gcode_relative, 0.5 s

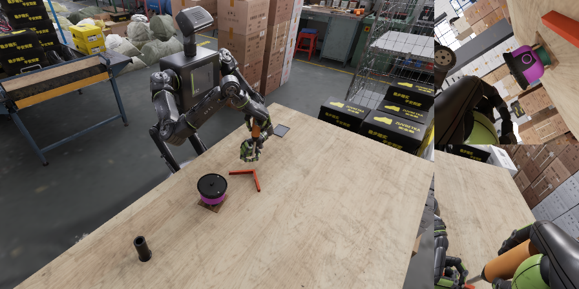R 543 -141 325, 1 5 -100, 73 68 4, 28, tips 14 24 124, 24 67 125, 6 67 125, -10 43 56, -21 41 51. L 539 -148 141, 70 -70 -14, 71 70 -2, 0, tips 18 -38 106, 20 -51 107, 7 -45 64, -10 -42 57, -22 -41 52. Base. Camera 950 -818 884, -52 57 -64, 74 67 -1

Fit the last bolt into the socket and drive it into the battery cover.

T1 G91 G1 X-6.1 Y-1.6 Z-9.2 A0.0 B0.0 C0.0 S13.1
